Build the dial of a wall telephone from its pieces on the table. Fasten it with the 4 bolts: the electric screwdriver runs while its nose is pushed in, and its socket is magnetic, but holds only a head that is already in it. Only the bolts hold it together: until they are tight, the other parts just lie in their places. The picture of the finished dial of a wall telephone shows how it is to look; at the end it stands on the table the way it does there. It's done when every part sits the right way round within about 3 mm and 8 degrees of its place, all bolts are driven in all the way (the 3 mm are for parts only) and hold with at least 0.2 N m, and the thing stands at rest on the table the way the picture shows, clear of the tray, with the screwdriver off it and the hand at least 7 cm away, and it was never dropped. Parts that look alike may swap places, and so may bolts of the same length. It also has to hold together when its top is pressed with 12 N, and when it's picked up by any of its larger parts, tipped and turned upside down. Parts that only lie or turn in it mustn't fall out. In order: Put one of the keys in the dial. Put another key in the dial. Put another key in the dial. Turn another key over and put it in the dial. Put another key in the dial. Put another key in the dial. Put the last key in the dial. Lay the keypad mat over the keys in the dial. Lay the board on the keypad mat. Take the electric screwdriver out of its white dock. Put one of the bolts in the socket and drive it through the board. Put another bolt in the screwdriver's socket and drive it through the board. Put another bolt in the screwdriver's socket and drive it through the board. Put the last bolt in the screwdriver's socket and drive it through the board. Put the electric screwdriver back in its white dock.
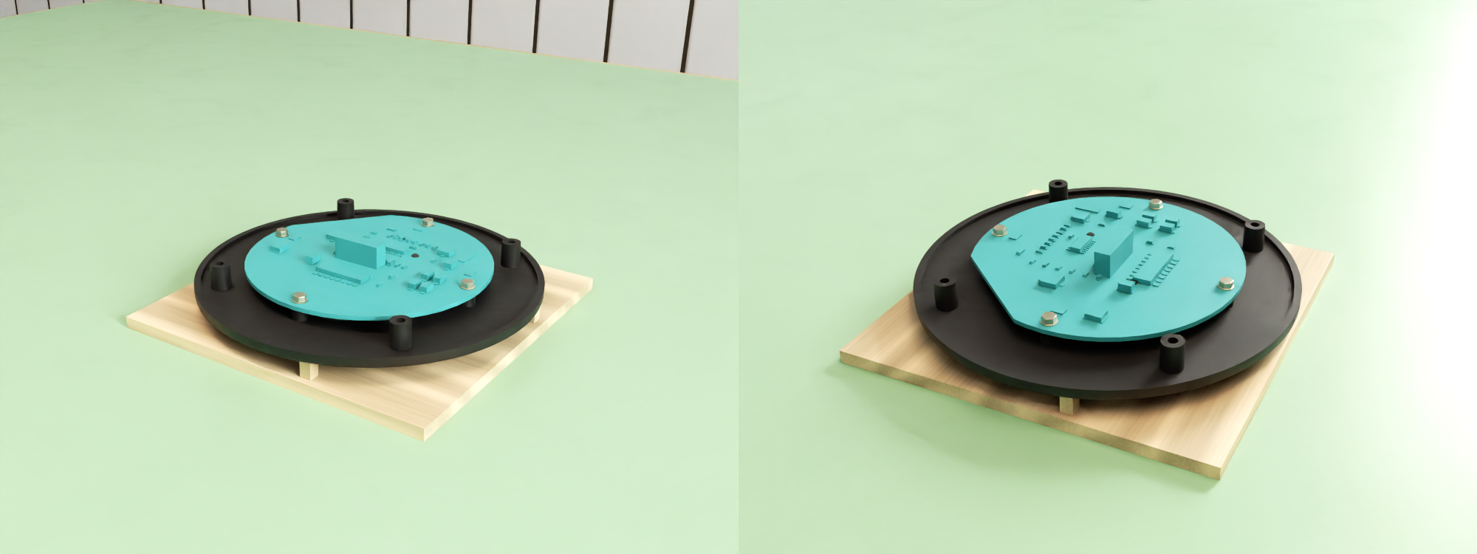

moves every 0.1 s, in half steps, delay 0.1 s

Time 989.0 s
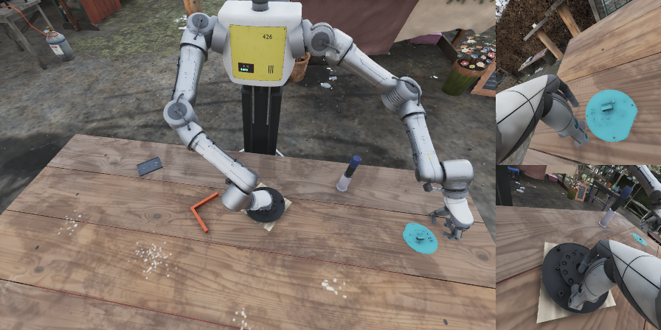C551 R508709368492599513593503536018t516526622i518573623m507547579r489544571e439627413 L674702339501600500467500595019t516474623i517425624m506453580r489456571e648631448

R499494502t500497500
R499492502i500501500
R500490503500500497500
R499488504502500494500
R497484503504500490500
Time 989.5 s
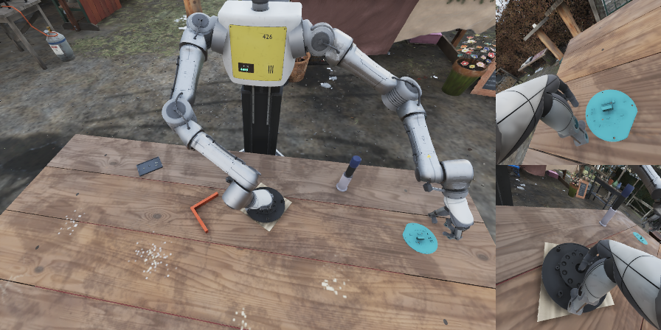C551 R508708368491599511593504536027t515521622i517581624m507547580r489544571e438626412 L674702339501600500467500595019t516474623i517425624m506453580r489456571e649631448

R496484502504500490500
hold
hold
hold
hold
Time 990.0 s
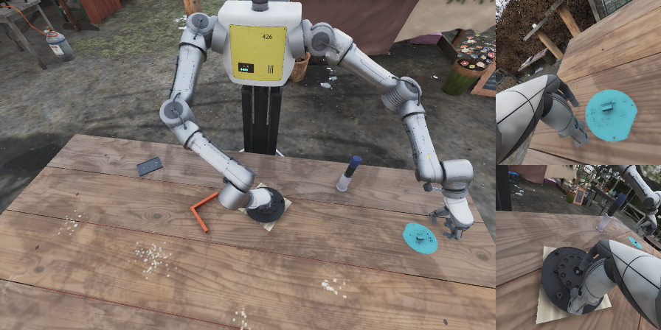C551 R508706368497599514593498536027t515521622i517581624m507547580r489544571e437626413 L674702339501600500467500595019t516474623i517425624m506453580r489456571e649631448

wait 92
Lt500499500i500501500
L494496500500502500500t501495500i501505500
L487494497499506502500t501494500
L478500491497514503500t501494500i501505500
L471508491499522504500t500499500i500501500
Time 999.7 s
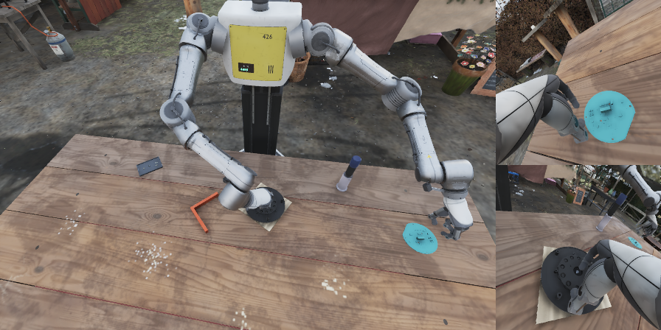C551 R508706368497599514593498536027t515521622i517581624m507547580r489544571e437626413 L672702338500600500470500596012t516469623i518429624m506453580r489456571e648631448

L470518489499528507500t500496499i500504499m500500499r500500499
L471520488499528507500t501493498i501507497m500500496r500500497
L475520489498522506500t501492498i501508497
L480516493499516504500i501506498m500500496r500500497
L487508499t499503501i499497502m500500502r500501502
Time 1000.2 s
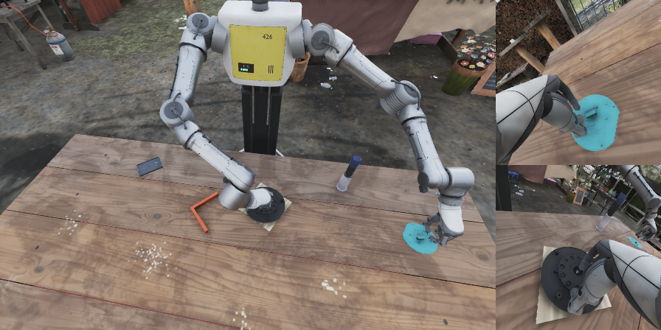C551 R508706368497599514593498537027t515521622i517581624m507547580r489544571e437626413 L665708335494600499492500600000t518461621i519437621m506454576r489456569e645632443

L493502502
L497498503500500500500m500499504
hold
hold
Lm500500501
hold
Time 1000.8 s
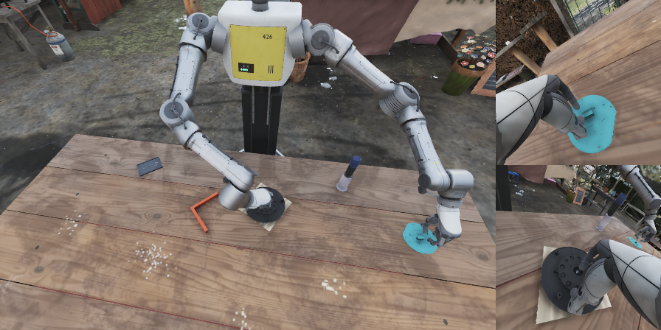C551 R508706368497599514593498536027t515521622i517581624m507547580r489544571e437626413 L664709334494600500494500600006t517465622i518433624m507453580r489457571e644633441

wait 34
L495502503
L487510502e491504489
L485520502
L490524502
L493522502
L496510502
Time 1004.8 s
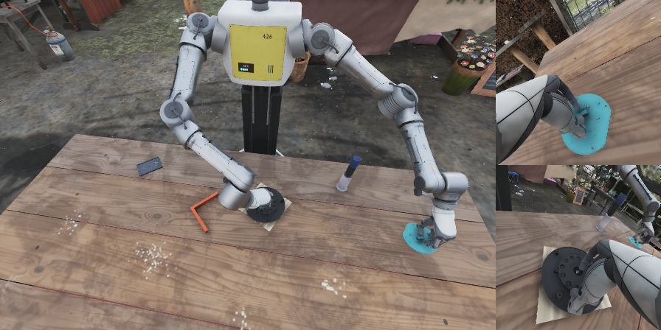C551 R508706368497599514593498536027t515521622i517581624m507547580r489544571e437626413 L662713334494600500494500600006t517465622i518433624m507453580r489457571e643634440

hold
L498500506
Lt500499500i500501500
Lt500499500i500500501
Lt500497499i500503499m500500499
Lt501494498i501506498m500500497r500499497
Lt501491497i502509496m500500496r501500497
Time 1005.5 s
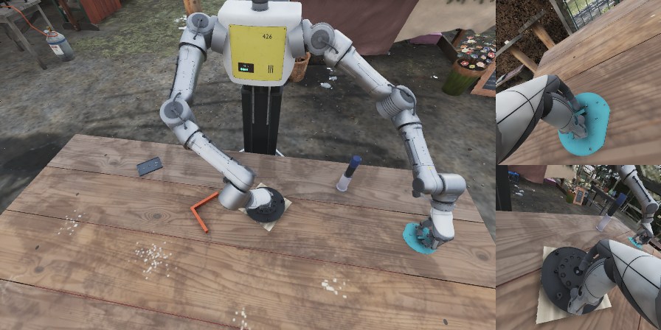C551 R508706368497599514593498536027t515521622i517581624m507547580r489544571e437626413 L662715334494600499494500600005t517464622i518433623m507453580r489457571e642635440

L497498503t500492498i501508497m500500496r501500497
Lt500494499m500500497r500500497
Lt500495499i501505499m500500497r500500497
Lt500494499i501505499m500500497r500500497
Lt500494498i501506498m500500497r500499497
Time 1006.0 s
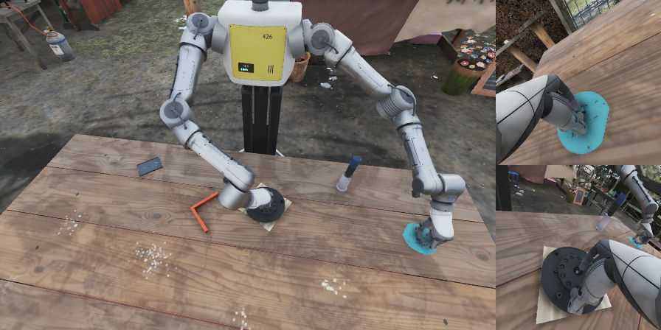C551 R508706368497599514593498536027t515521622i517581624m507547580r489544571e437626413 L662715334494600500494500600000t518459621i519439621m507453574r489457566e642635440

Lt500493498i501507498m500500497r500499497
Lt500493498m500500497r500499497
Lt500493498m500499497r500499498
Lt501492498i501507497
Lt501492497m500499499r500498499
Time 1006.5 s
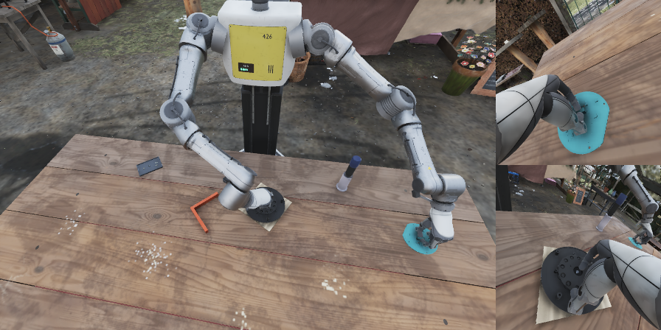C551 R508706368497599514593498536027t515521622i517581624m507547580r489544571e437626413 L662715334494600500494500600000t518458621i520440622m507453569r489455561e642635440

L497494503t501492497i501508497m500499499
L497490503t501492497
L499482504t500492497
L499476504t500492497i501508496
R497496503 L499480504t500492497
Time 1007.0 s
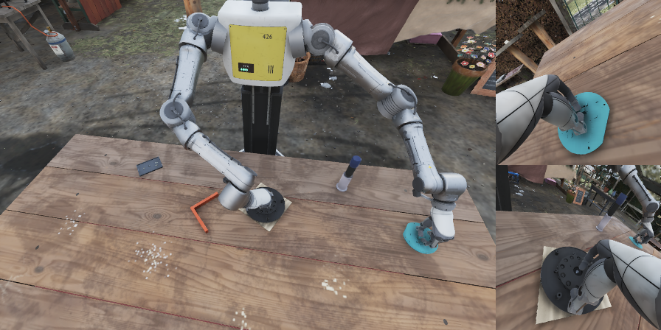C551 R508706368497599514593498537027t515521622i517581624m507547580r489544571e437626413 L662713334494600500494500600000t518458622i519440623m507451568r489453560e643635440

Lt500492497
Lt501492497
Lt501492497
Lt500492497
Lt500492497
Lt500492497
Lt500492497
Lt500492497
Lt500492497
Lt500492497
Lt500492497
Lt500492497
Lt500492497
Lt500492497
Lt500492497
Lt500492497
Lt500492497
Lt500492497
Lt500492497
Lt500492497
Lt500492497
Lt500492497
Lt500492497
Lt500492497
Lt500492497
Lt500492497
Lt500492497
Lt500492497
Lt500492497
Lt500492497
Lt500492497
Lt500492497
Lt500492497
Lt500492497
Lt500492497
Lt500492497
Lt500492497
Lt500492497
Lt500492497
Lt500492497
Lt500492497
Lt500492497
Lt500492497
Lt500492497
Lt500492497
Lt500492497
R497496503 Lt500492497
R491482508 L497492503t500492497
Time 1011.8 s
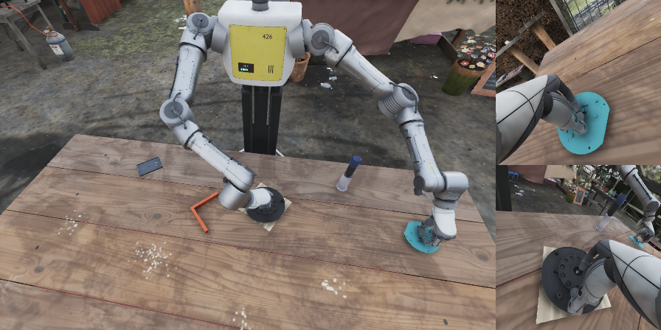C551 R508706368497599514593498536027t515521622i517581624m507547580r489544571e437626413 L662712334494600500494500600000t518459622i519440623m507451568r489453560e643634441

R477466514500502500500e466480499 L497486503t500492497
R451458526500508500500 L493472505t500492497
R427458540498516499500 L485458505t500492497
R415464548498524499500e376474535 L467444511500502500500t500492497
R415470545498532499500 L449438516500504500500t500492497
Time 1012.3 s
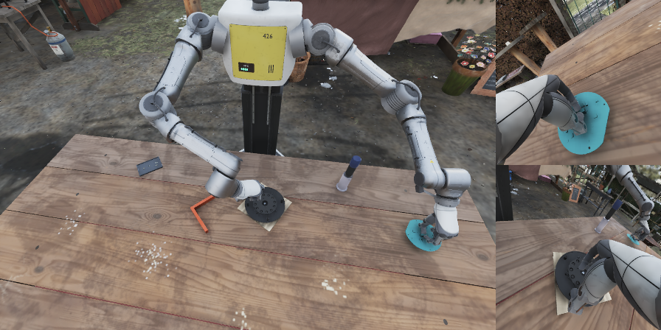C551 R497697374498599513596499529027t515521622i517581624m507547580r489544571e420621415 L660706334494600500494500600000t518459622i519440623m507451568r489453560e646631443

R419480541498536499500 L432444520500510500500t500492497
R423486539498538499500e403476556 L422452522499518502500t500492497i502508495
R426490539498538499500 L416460522499526502500t500492497
R427490537498538499500 L414466523500530500500t500492498
R427492540498538499500 L411472523502534501500t499492497i501508496
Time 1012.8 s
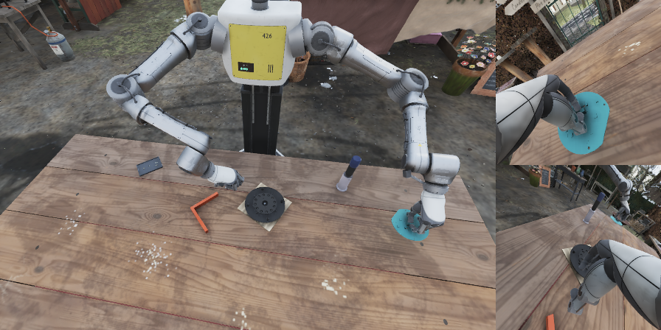C551 R476693384502599510600499496027t515521622i517581624m507547580r489544571e391613429 L641693339495600500509501600000t518458622i520440622m507451568r489453560e652624451

R429490539497538500500e429474565 L412474524502538501500t500492497
R430494540497536500500 L414478525500538503500t500492497
R432494538497536500500 L415482527500538503500t500492497
R433494537497538500500 L417484525500540503500t500492497
R433496537497538500500 L418486521502540501500t500492497e493492478
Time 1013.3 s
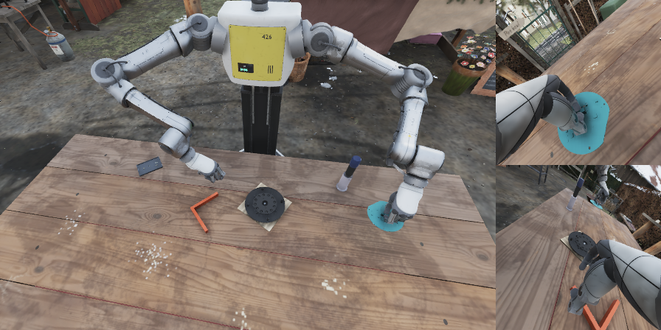C551 R458691393504600507592498462027t515521622i517581624m507547580r489544571e372608449 L619688345495600502541501591000t518459622i519440622m507451568r489453560e654621451

R433498537499536502500 L418488518500538500500t500492497
R433498537497536503500 L418492518500538500500t500492497
R434498535497538503500 L419494519500540503500t500492497
R434500535497538503500 L422492519500540503500t500492497
R433500534497538503500 L425494522502538501500t500492497
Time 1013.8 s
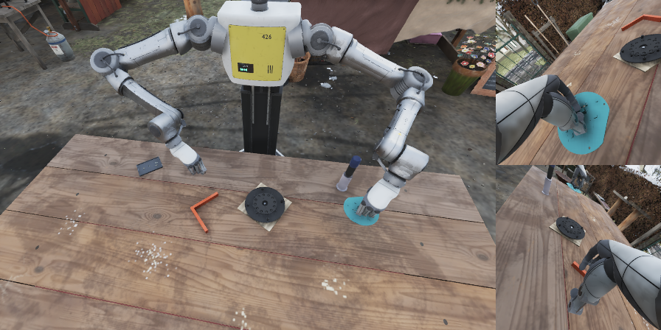C551 R440690403504600503574499433027t515521622i517581624m507547580r489544571e361609472 L598686350496600503570501571000t518459622i519440622m507451568r489453560e652621446

R433500534497538503500 L423496520500538500500t499492497
R433500534497538503500 L425498519500538500500t499492497
R434502535497538503500 L426498520502538501500t499492497
R433502537499538504500 L428496519500538503500t499492497
R433502537500538503500 L426498520500538503500t499492497
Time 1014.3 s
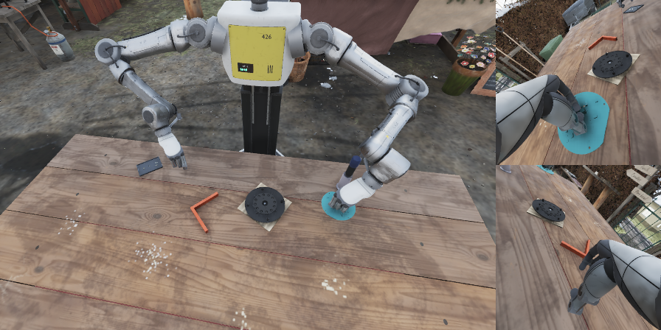C551 R425689410503600500550499413027t515521622i517581624m507547580r489544571e356609494 L580686355497600505589501546000t518459622i519440622m507451568r489453560e646624438

R430500537500536503500 L428500522500538500500t499492497
R430500537499534504500 L428502522500536500500t499492497
R440502532499526504500 L425504522500538500500t499492497
R456502525499514502500 L425506519500538500500t499492497
R477500514500506500500 L425506519502538501500t499492497
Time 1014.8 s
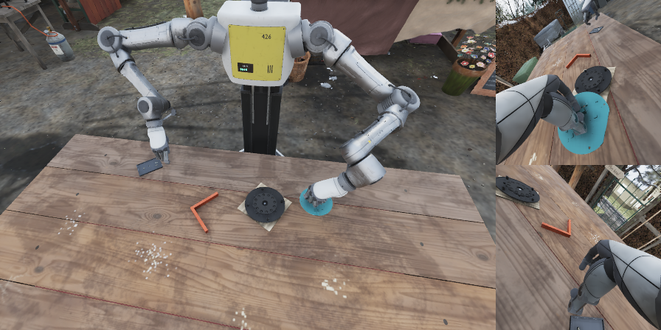C551 R406690420500600499520499402027t515521622i517581624m507547580r489544571e355603510 L559687361499600505600501509000t518459622i519440622m507451568r489453560e637629428

L425506519502536501500t499492497
L426508520499536502500t499492497
L426510520499538502500t499492497
L425512522500538500500t499492497
L423518520500538500500t499492497
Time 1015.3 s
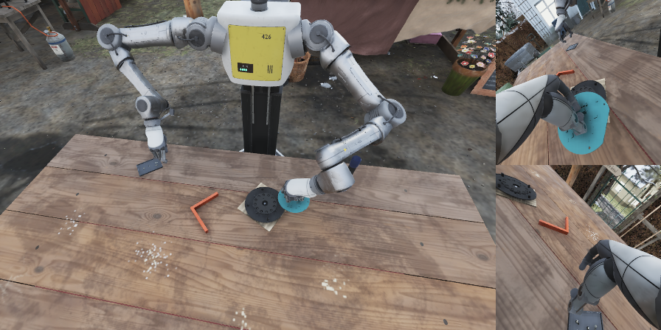C551 R404690421500600499519499402027t515521622i517581624m507547580r489544571e355601512 L539690366500600506597502474000t518459622i519440622m507451568r489453560e623635417

L421524524500538500500t499492497
L422530522502534501500t499492497e421514463
L426538520500530500500t499492497
L436546518499524502500t499492497
L457548516t499492497
